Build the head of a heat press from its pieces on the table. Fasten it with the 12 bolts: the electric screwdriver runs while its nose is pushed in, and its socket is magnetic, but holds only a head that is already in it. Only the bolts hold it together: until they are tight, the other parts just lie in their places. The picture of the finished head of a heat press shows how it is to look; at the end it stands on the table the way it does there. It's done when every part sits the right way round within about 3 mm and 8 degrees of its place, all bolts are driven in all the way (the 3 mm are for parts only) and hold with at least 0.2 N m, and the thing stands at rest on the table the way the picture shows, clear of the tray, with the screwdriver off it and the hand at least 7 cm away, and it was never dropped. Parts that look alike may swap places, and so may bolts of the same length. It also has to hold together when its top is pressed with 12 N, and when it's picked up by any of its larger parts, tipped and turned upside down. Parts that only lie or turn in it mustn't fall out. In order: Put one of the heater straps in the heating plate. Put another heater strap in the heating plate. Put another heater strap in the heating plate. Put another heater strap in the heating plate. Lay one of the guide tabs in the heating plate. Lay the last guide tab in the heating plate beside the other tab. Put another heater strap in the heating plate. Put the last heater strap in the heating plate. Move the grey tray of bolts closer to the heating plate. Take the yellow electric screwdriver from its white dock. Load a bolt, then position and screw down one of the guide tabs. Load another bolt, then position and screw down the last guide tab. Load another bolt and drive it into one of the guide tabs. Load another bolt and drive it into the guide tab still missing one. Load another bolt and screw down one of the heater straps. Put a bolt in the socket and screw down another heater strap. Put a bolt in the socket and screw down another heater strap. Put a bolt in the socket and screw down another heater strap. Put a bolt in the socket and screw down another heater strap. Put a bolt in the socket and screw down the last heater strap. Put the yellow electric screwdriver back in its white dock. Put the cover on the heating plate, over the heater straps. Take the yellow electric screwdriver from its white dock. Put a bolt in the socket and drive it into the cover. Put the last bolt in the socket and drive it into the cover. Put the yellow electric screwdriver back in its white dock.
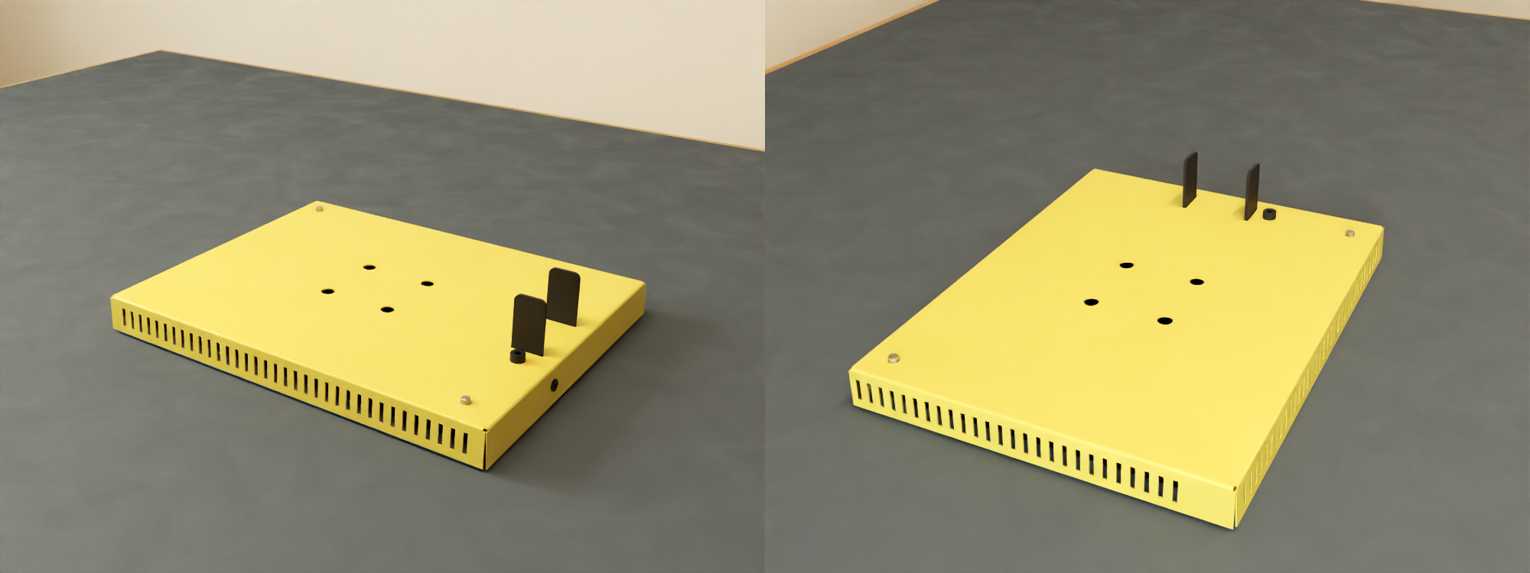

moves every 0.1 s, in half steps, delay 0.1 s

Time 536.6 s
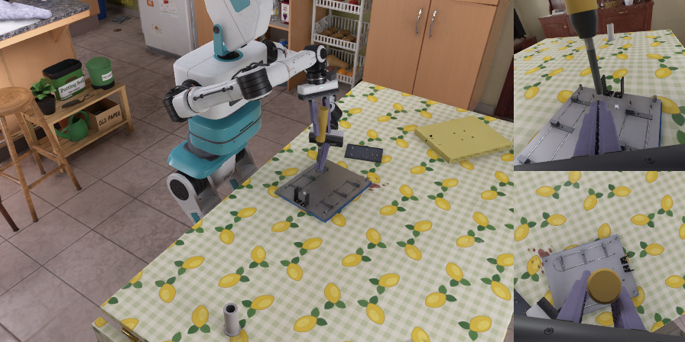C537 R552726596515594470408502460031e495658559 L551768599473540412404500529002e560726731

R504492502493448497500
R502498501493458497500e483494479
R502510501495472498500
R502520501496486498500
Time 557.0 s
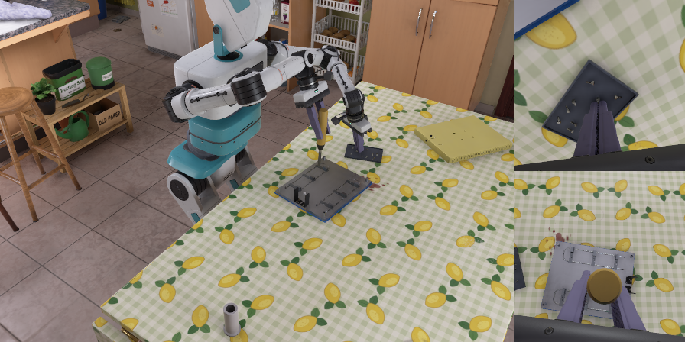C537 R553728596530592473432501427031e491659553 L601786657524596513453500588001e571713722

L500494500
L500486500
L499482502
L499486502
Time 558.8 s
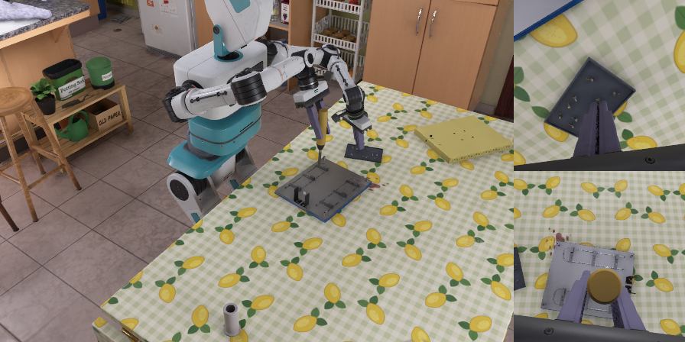C537 R553728596530592473432501427031e491659553 L601783658524596513453500588002e571712722

R500494500498490499500 L497482497497498501500
R499490502500480500500 L490466487490496502500
R498484504502468501500 L470468465477488507500e495484515
R499484506500462500500 L447476442461480513500
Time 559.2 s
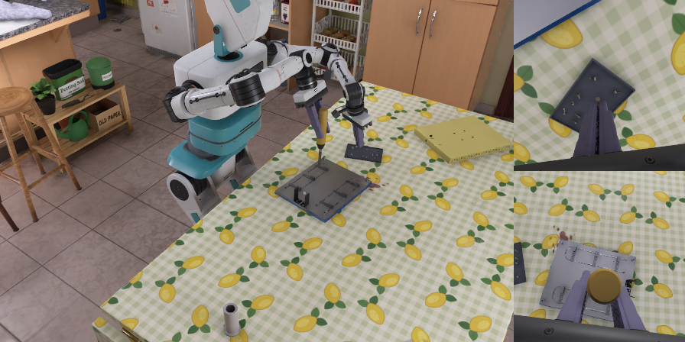C537 R553727596533592477440501420031e490659551 L599778655522597508451504587002e570711723

R499488506498464499500 L433486424449474521500
R499496506498472499500 L426492415444470528500
R501508503498482499500 L423492411442470531500
R499516502500492500500 L421492412443470536500
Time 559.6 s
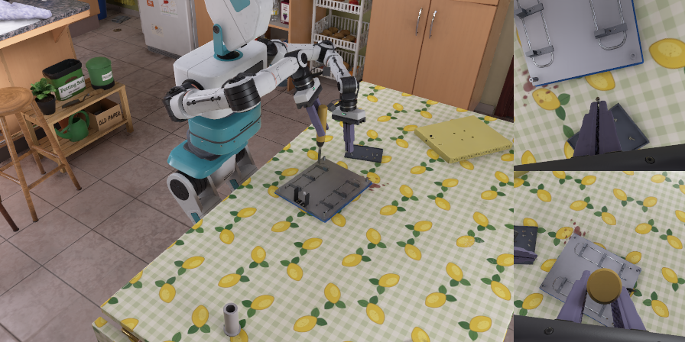C537 R554726598538591484462500408031e487660546 L584776639507596474432524569002e567710729

R499512502 L423490413445472541500
L425488412446474544500
R500498500 L425486412448476549500e487518510
R498498499500498500500 L424484414451480551500
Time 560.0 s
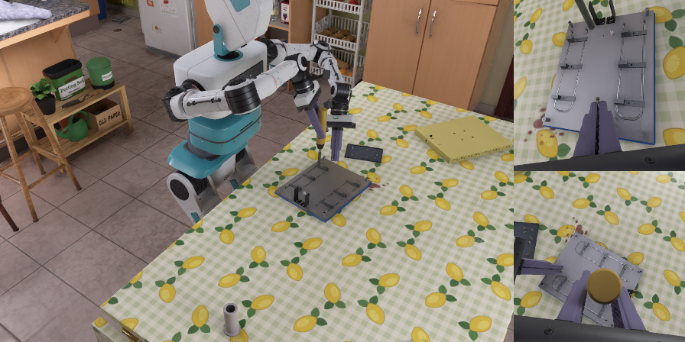C537 R554728598538591485463500407031e487661545 L567774620488578438413522543002e563712735

L430482421458484545500
L442478428466488537500
L462480444479494523500
L478484460491498511500
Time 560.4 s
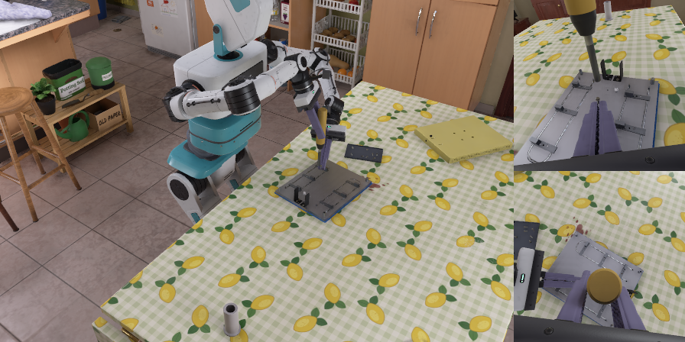C537 R553728598538591486464500407031e486661544 L553769603476551418405502530002e561720733

L490490478
L496496494
hold
hold
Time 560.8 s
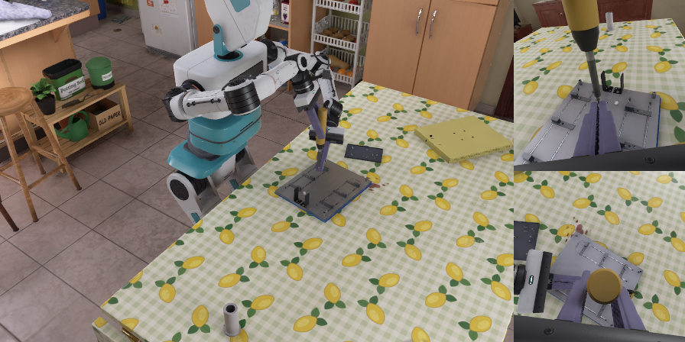C537 R553728598538591486464500407031e486661544 L551767599475549416404501529002e562723729

L500500500
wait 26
L500494500
R500498500501504498500 L500488500
R500498500501524498500 L499488502
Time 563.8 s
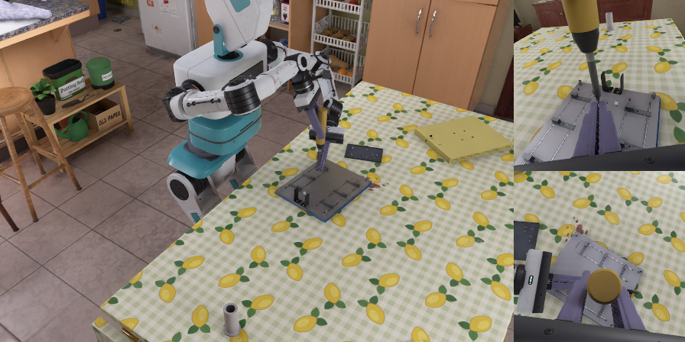C537 R553728598538591485464500407031e486661544 L551767599475549416404501529002e562723729

R496498498500546500500 L499488502
R496500498499556502500
R495502496500558500500
R496502494500560500500
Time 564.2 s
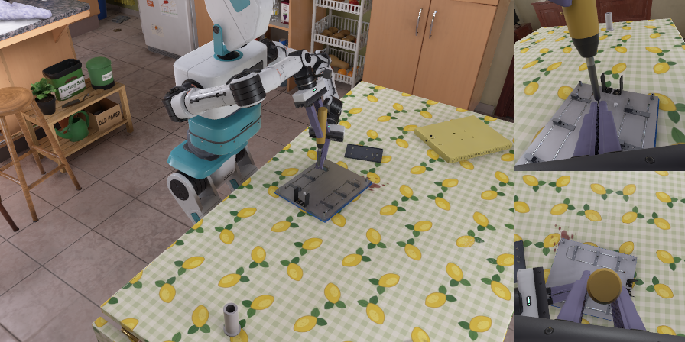C537 R553728597531591474434500424031e490659551 L551765600475549417404501530002e562722730

R495502496500560500500
R495502498498558499500
R495502498498558499500
R495502496500558500500
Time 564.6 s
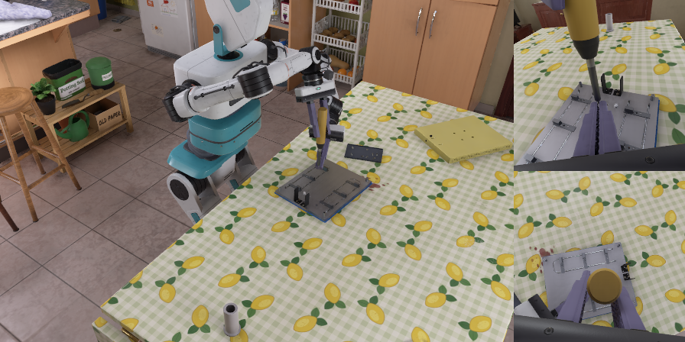C537 R552728596516591462408500461031e496658561 L551765600475549417404501530001e562722730

R495502498500558500500
R494502499500558500500
R496502500498556499500e513506534
R498500499500536500500
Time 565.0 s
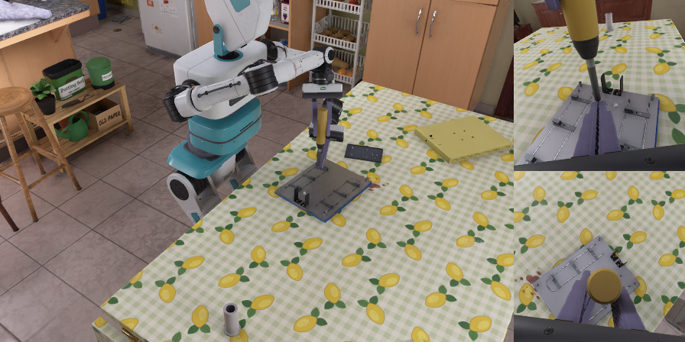C537 R551728596498591459400500505031e500660569 L551765600474549417404501530001e562722730

R498500499
hold
hold
L500496500
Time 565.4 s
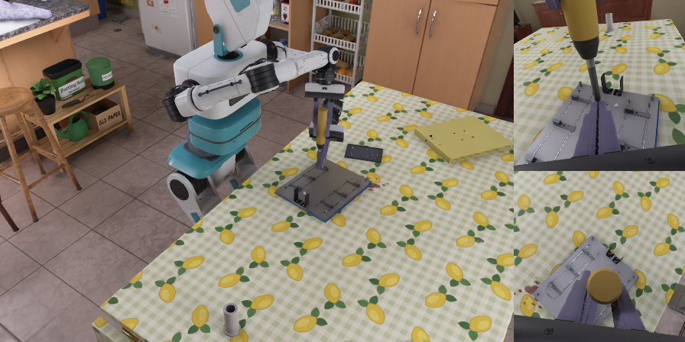C537 R551728595494591460401501516031e501660571 L551765600475549417404501530001e562722730

hold
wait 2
R500500500500488500500
R502500501500468500500
R504500502500456500500
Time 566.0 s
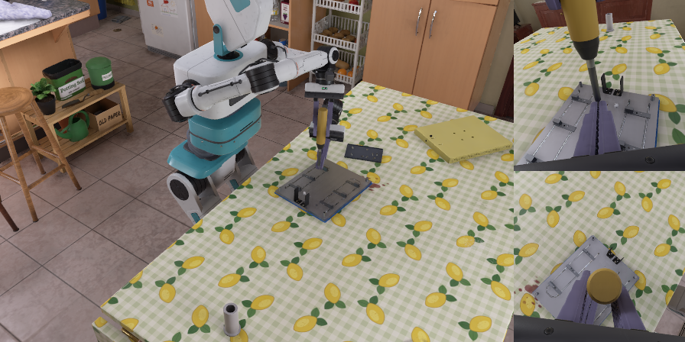C537 R551728595496591460401501512031e500660571 L551765600475549417404501530001e562722730

R504500502499454502500
R504500502499452502500
R504500500500452500500
R503500499500466500500
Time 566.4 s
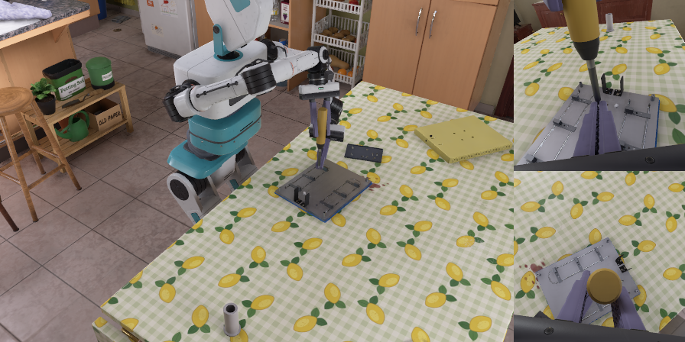C537 R552728596510591460403501477031e498658566 L551765600475549417404501530001e562722730

hold
hold
R499500502500500500500
hold
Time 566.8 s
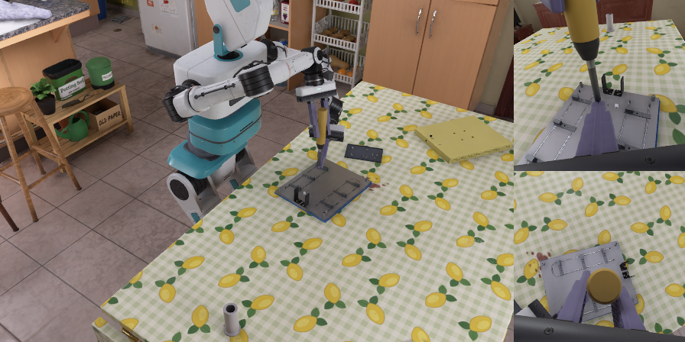C537 R552728596516591462407501463031e496658563 L551765599475549416404501529000e562722730

hold
hold
hold
hold
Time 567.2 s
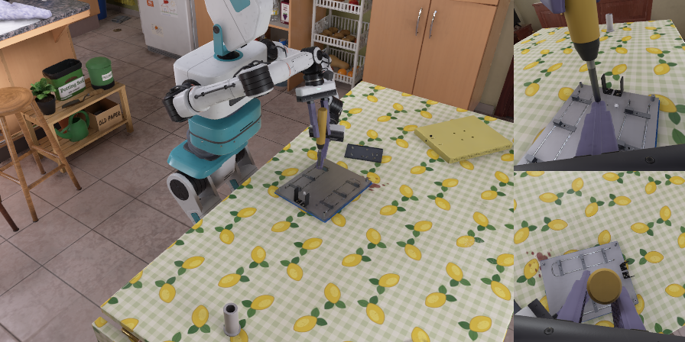C537 R552728596516591462407501462031e496658563 L551765599475549417404501530000e562722730

hold
hold
L500502500500500500514
L500500500500500500509
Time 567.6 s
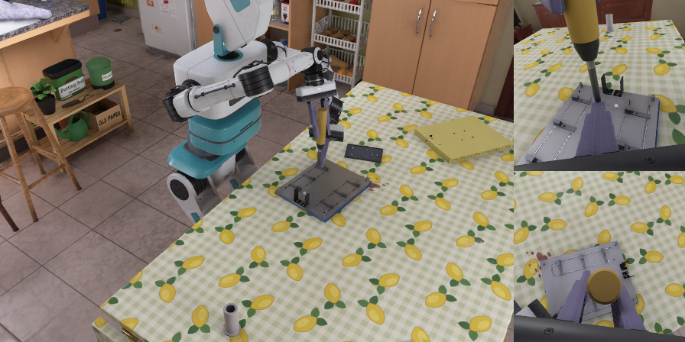C537 R552728596516591462407501463031e496658563 L551765600475549416404501529000e562722730

hold
L500500500
hold
L503512512
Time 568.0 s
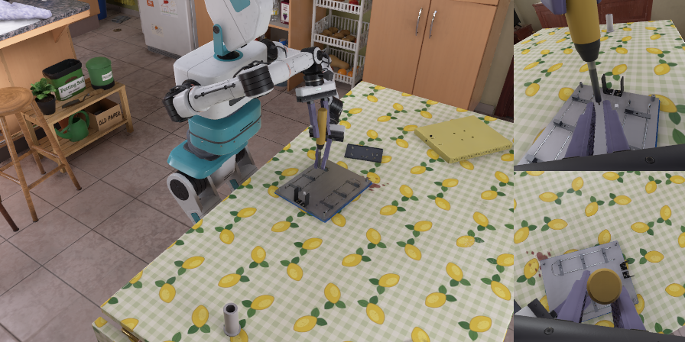C537 R552728596516591462407501463031e496658563 L551765599475549416404501529014e562722730

L510524531503500499500
L528528550515500491500
L548526565531500483500
R495500491502488501500 L564520572545502478500
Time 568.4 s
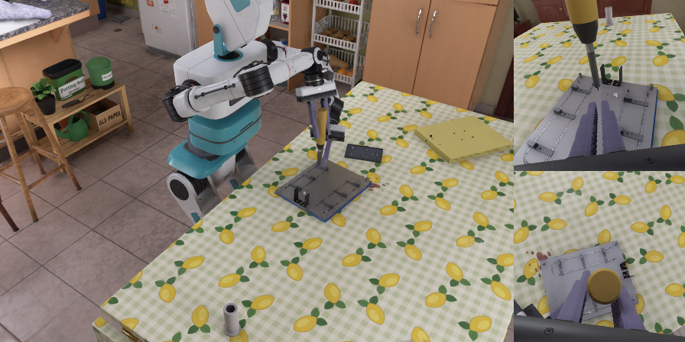C537 R552728596516591462407501463031e496658563 L554769606476553419404502529008e561720733

R489502480503472503500 L574516575551504474500
R481504465505454504500 L580514575556504472500
R477504457505442504500 L582516580558504473500e530480467
R473502453505436504500e432514406 L582514582560506474500
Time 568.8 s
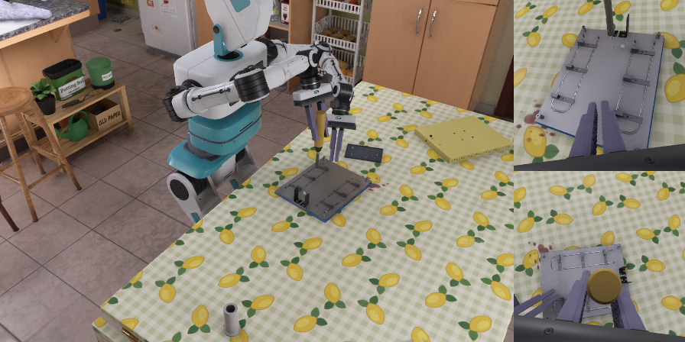C537 R550729592522592468417500444031e492659553 L570773622488582444406509533008e564712733

R471500452504432502500 L583512583560506474500
R469500451499432497500 L583510585559506476500
R469504451497434497500 L580508586560508478500
R477516457497446497500 L581502584562508479500
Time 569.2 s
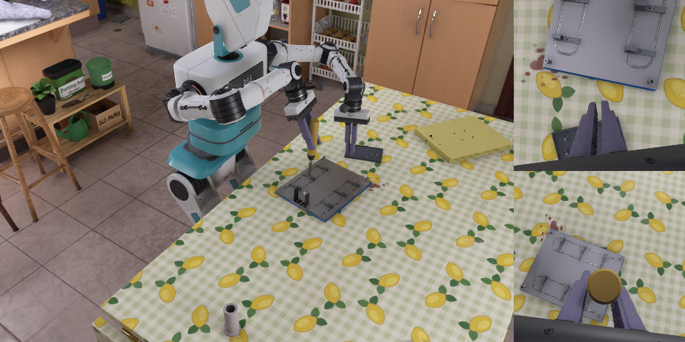C537 R544730582535593484455502411031e474664533 L589775640504599484410511541008e570710724

R485534465497460497500 L581498580562506479500
R495552478496476498500 L569508570553506484500
R500564489e494530489 L555522557542506488500
R503562497 L534534537527504492500e507506470
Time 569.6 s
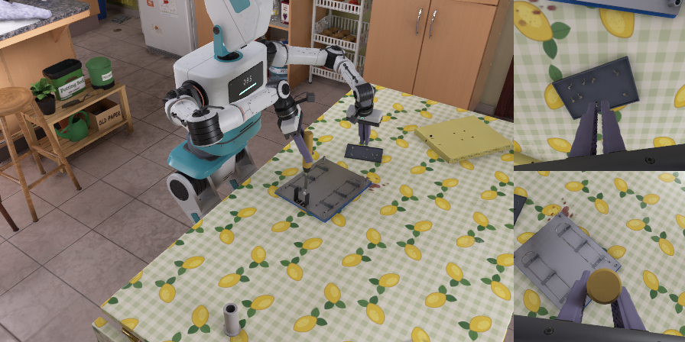C537 R540737574541591494485501401031e462673522 L605776656518595525413503549008e575710712

R501550498 L512540516513502495500
R501526498 L503528503
R498508499 L498512499
R500498500 L498502499500500500500
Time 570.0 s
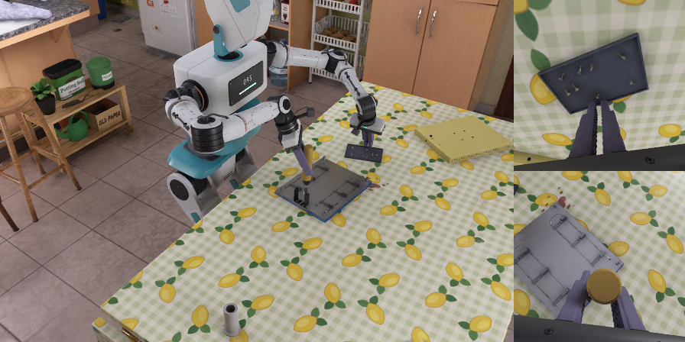C537 R541748573540591494485500401031e463677521 L610783662522590537414500551008e576711708

hold
R500498500501500498500
hold
hold
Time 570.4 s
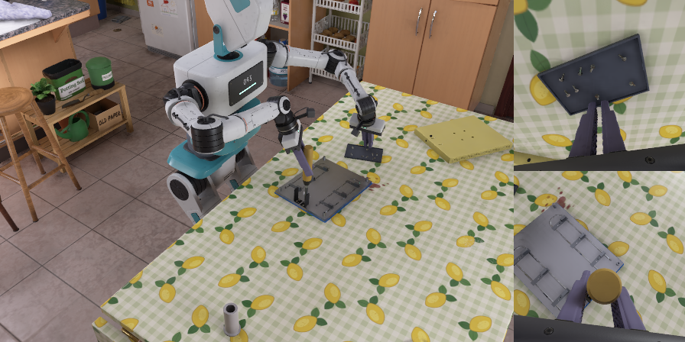C537 R541749573541591494485500401031e463677521 L610783662522590537414500550008e576712708

hold
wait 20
R500500500 L502506501
R500502500 L504512502
R497506501 L502514501
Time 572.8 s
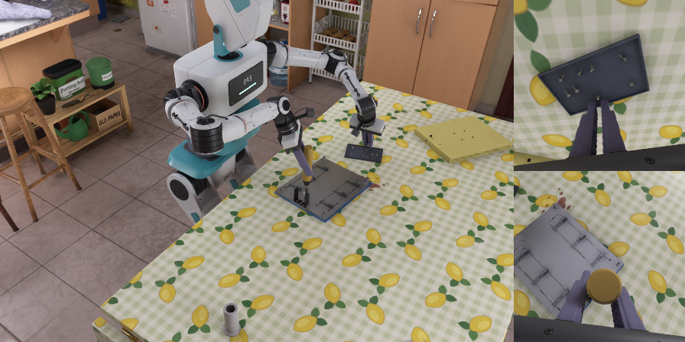C537 R541749573541591494485501401031e463678521 L610784662522590537414500551008e576712708

R497506501 L502512501
hold
L500502500
hold
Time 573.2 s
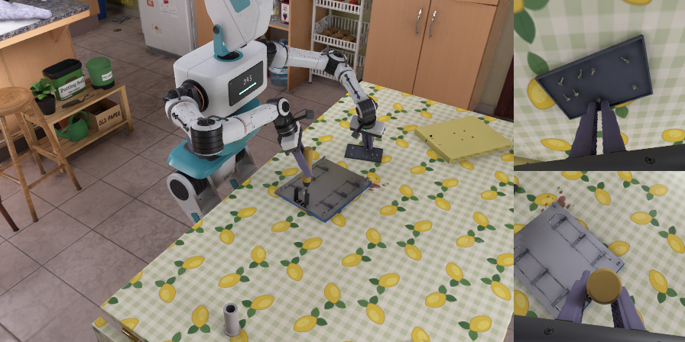C537 R540750573541591494485500401031e463678521 L611786662522590537414500551008e575713708

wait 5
R500500500
R500504500
R500506500
hold
R500502500
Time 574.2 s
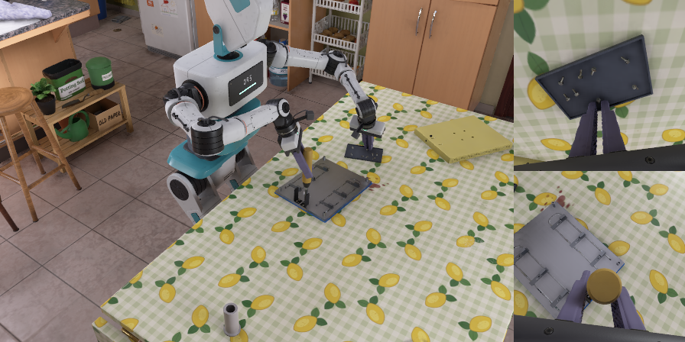C537 R540751573541591494485500401031e463679521 L611786662522590537414500551008e575713708

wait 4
R502504501 L499502502500500500492
hold
R503508499
R503510499 L500502500
R503512499
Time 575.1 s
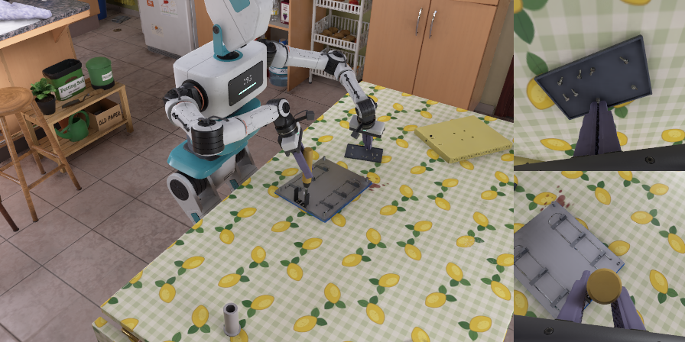C537 R541751573541591494485500401031e463679521 L610786662522590537414501551001e575713708

hold
R501510498
R501510498
hold
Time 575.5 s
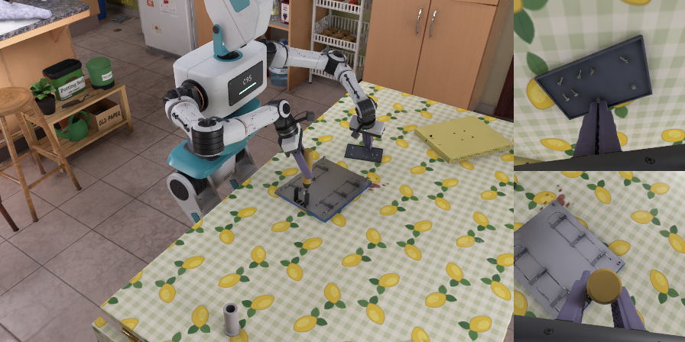C537 R541752573541591494485500401031e463679521 L610786662522590537414500551002e575713708

hold
R500510500 L502500501
R500510500500500500500 L502496501
R502510501 L503490499
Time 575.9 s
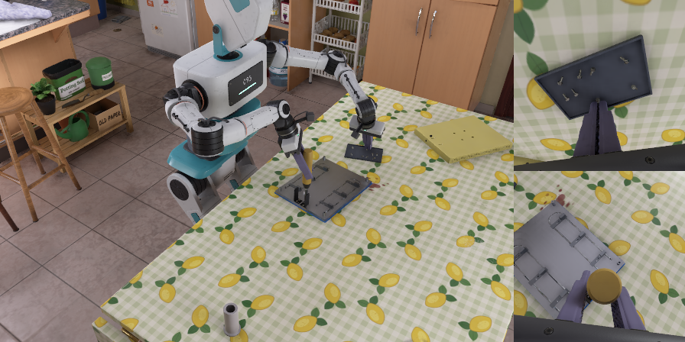C537 R541752573541591494486501401031e463679521 L610786662522590537414500551002e575713708

R503512499 L503484499
L503486499
hold
L500498500
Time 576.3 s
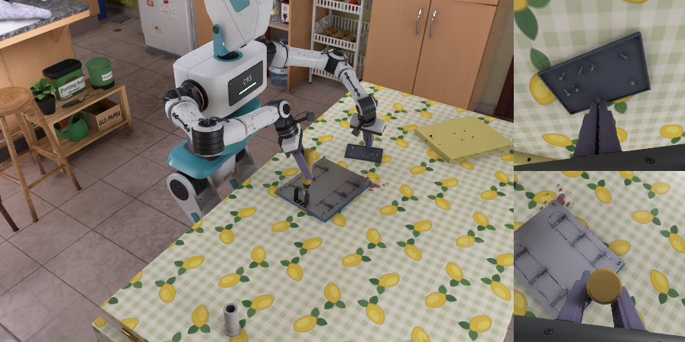C537 R541752573541591494486500401031e464679521 L611783662522590537414501551002e576712708

L500500500
hold
hold
R501512498
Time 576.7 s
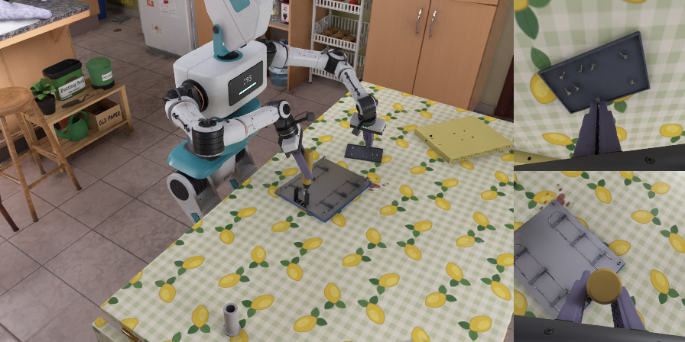C537 R541752573541591494486500401031e464679521 L611783662522590537414500551002e576712708

hold
hold
hold
R501512498
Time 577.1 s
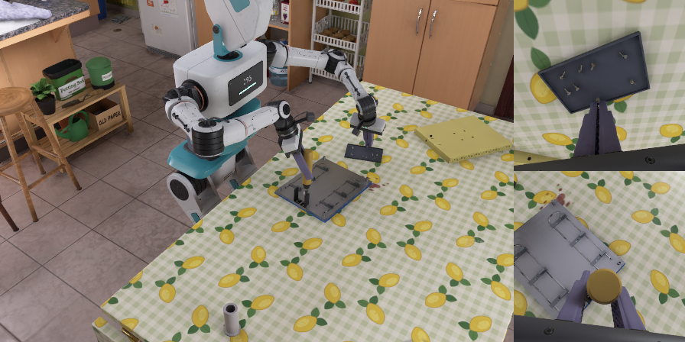C537 R541752573541591494486500401031e463680521 L611783662522590537414500551002e576712708

hold
hold
R501512498
hold
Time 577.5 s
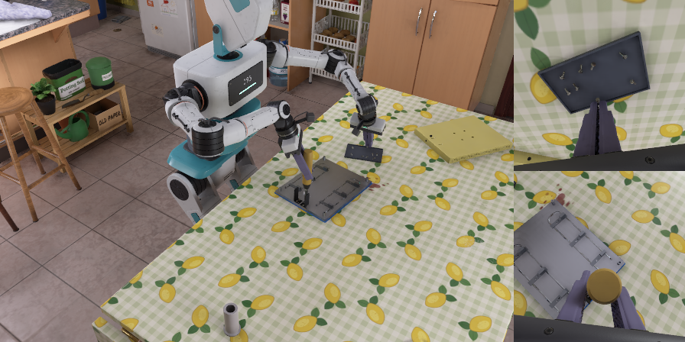C537 R541752573541591494486500401031e463680521 L611783662522590537414500551002e576712708

hold
hold
hold
hold
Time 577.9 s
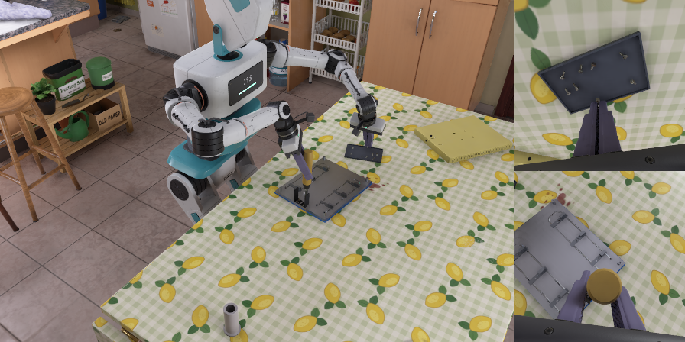C537 R541753573541591495487500401031e463680521 L611783662522590537414500551002e576712708

hold
hold
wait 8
R501508498 L499496497
R500494500 L495480496497500501500
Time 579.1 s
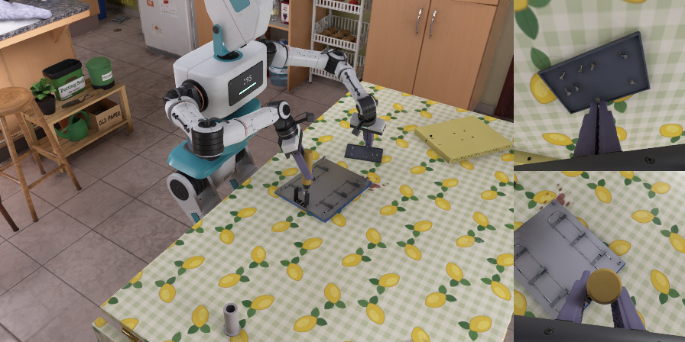C537 R541753573541591495486500401031e463680521 L611783662522590537414500551002e576712708

R499474502 L488468488492500503500
R498448504 L469470471480498506500
R499420506500502500500 L449478451467494510500
R505418513500508500500 L433490433457494514500
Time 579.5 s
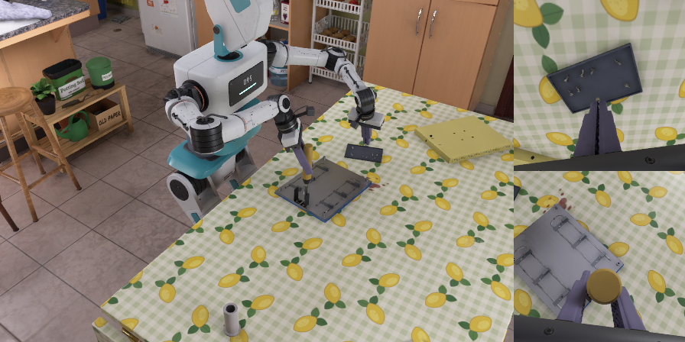C537 R540745574541591495485501401031e463677521 L606777657519594527413503549002e575710711

R513432525500518500500 L426496421451494517500
R523450547501536503500e567448556 L422496419450492519500
R532462567501550503500 L419496420449492521500
R534468572499556502500 L419494420449492521500e479504543
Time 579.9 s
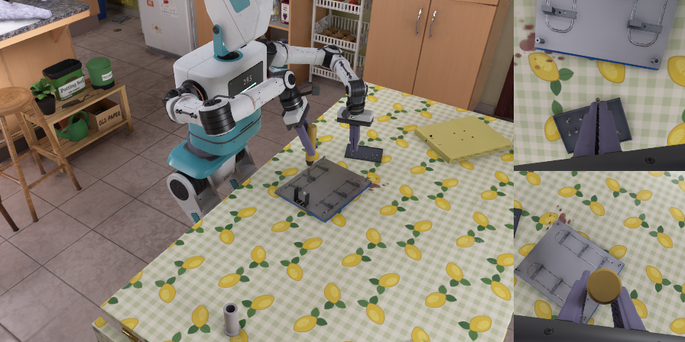C537 R544731581537592487466501406031e470667528 L589775641506600493410509542002e572711718

R532472567499554497500 L421492421449492521500
R527478552498546495500 L421488421448494523500
R524488539500534496500 L419488420448494523500
R515504524499520497500 L422488419450494524500
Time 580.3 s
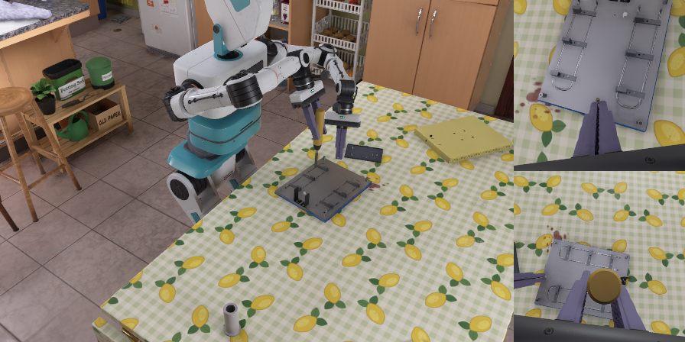C537 R551726594530591473433500426031e488658548 L572773624492590456406508534002e568713726

R507516510499510497500 L424486420452496525500
R504512502 L431482423457496523500
L443478431466496518500e498526490
R499498502 L463482446480498511500
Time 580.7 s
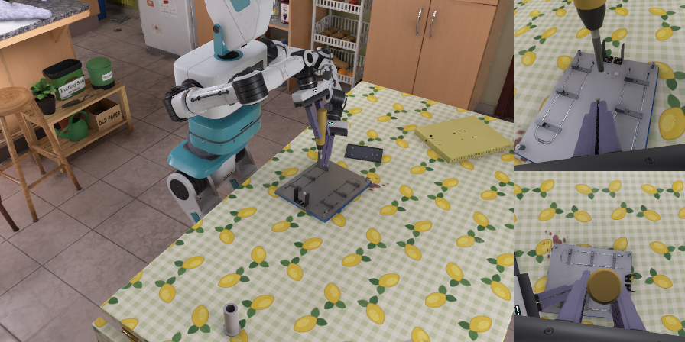C537 R553729596529591471428501431031e492659554 L556770607480568430404502529002e564718729

L478486460
L492492479
hold
R500500500499500502500 L499500502498500499500
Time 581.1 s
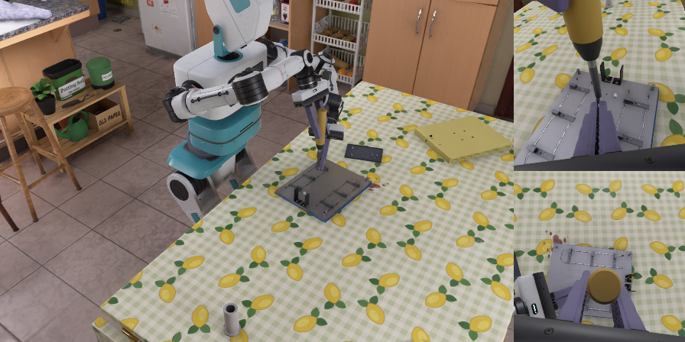C537 R553728596529591471428501430031e492659554 L552767600478564426404500529002e566722725

hold
hold
L500502500
hold
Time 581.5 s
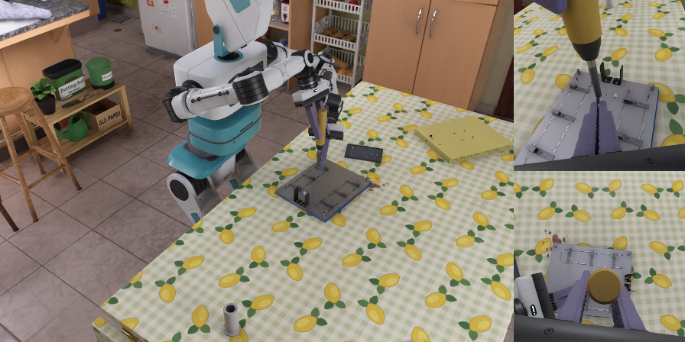C537 R553729596528591470428500430031e492659554 L551767600478563425404501529002e565722725

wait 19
L498498499
L497496497
L495494496
L496494498
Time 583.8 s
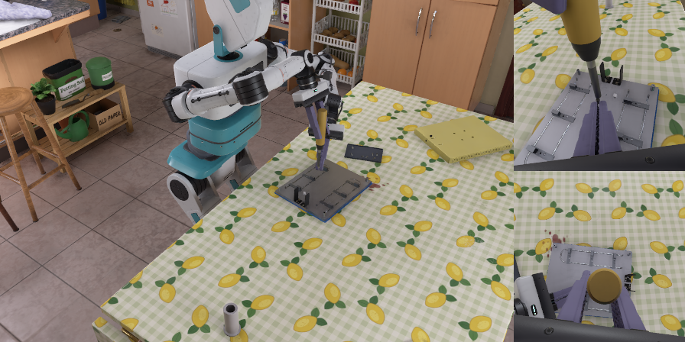C537 R553729596528591471428500430031e492659554 L551767600478563426404501529002e566722725

R499496502500486500500 L498492499
R501496503500460500500 L500490500
R503498503500444500500 L498490499
R503500503500442500500
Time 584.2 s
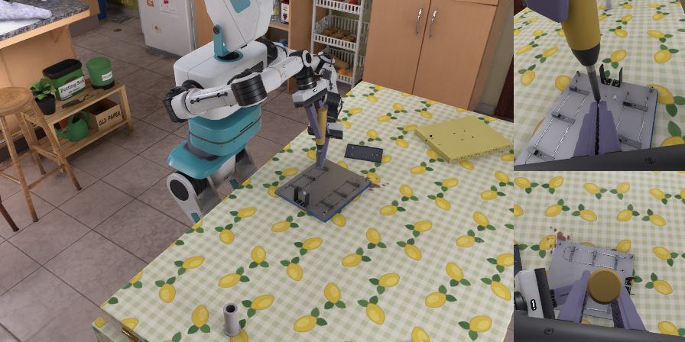C537 R553728597533591475439500421031e490660551 L551766600478563426404501529002e566722725

R502500505499442502500e473514457
R502502505499442502500
R502502505499442502500
R500502504500440500500
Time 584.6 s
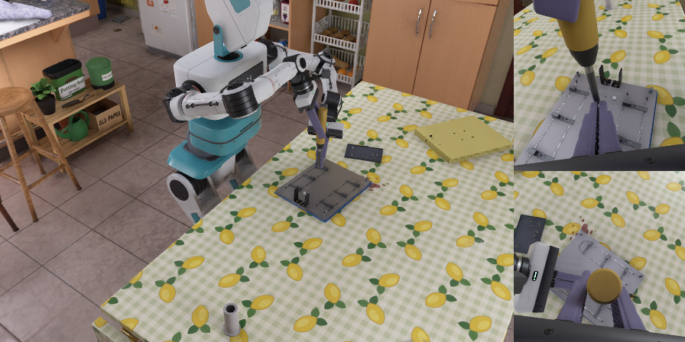C537 R554728598540591491479500402031e484663541 L550765600478563426404501529002e566722725

R500500504500440500500
R500500504499442502500
R498502504499442502500 L502498501
R498502504499440502500
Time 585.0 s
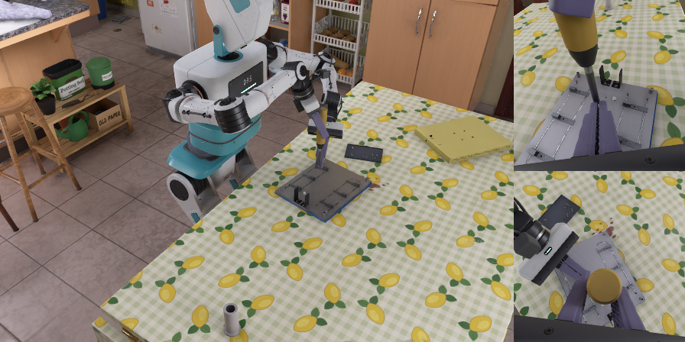C537 R553727599540591510524500403031e480670534 L550765600478563426404501529002e566722724

R498502504500456500500
R499502502500482500500
R499500502498496499500
hold
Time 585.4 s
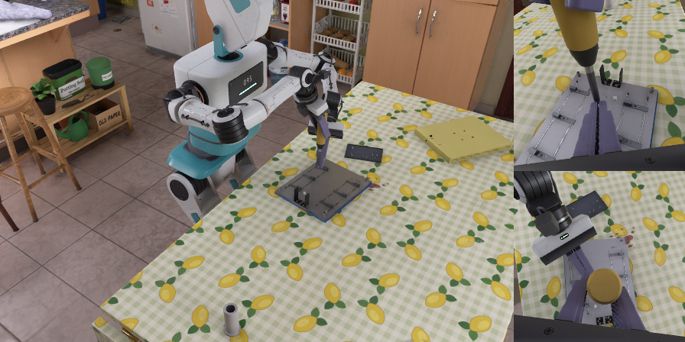C537 R553728600534591522553500415031e478675531 L551765600478563426404501529002e566722725

hold
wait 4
L500502500
L502506501
R500500500
